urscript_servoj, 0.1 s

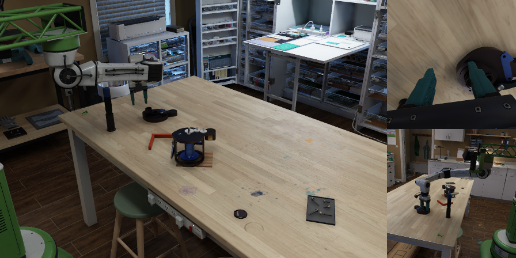R joints 21 81 -95 80 -98 83 0, 827 196 82, 0 0 -100, 86 -51 0, 58. Torso joints 376. Base. Camera -393 -1416 896, 64 63 -44, 69 -72 -2
servoj([0.3710, 1.4064, -1.6655, 1.3894, -1.7191, 1.4493, 0.0020])
rq_move(97)
set_torso([0.376])
set_base([0.000, 0.000, 0.0000])

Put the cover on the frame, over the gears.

servoj([0.4231, 1.4066, -1.6691, 1.4057, -1.7200, 1.4486, 0.0539])
set_base([0.000, 0.000, 0.0001])
